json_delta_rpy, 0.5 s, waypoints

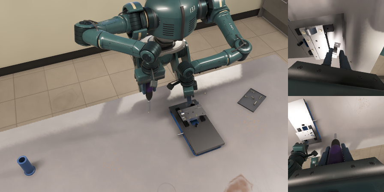R 434 -285 296, -7 0 -100, 1 -100 0, 35. L 387 -46 86, 7 18 -98, -94 34 -1, 22. Base. Camera 1119 -560 1091, -62 23 -75, 35 94 0

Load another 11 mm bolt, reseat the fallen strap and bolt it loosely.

{"right": {"position": {"x": -0.3, "y": 0.3, "z": 1.2}, "rotation": {"roll": 0.0, "pitch": 0.2, "yaw": 0.0}, "grip": 0.00}, "left": {"position": {"x": 0.2, "y": 1.9, "z": -8.6}, "rotation": {"roll": 0.8, "pitch": -0.3, "yaw": 0.5}}, "base": {"forward": 0.0, "left": -0.1, "turn_left": 0.0}}
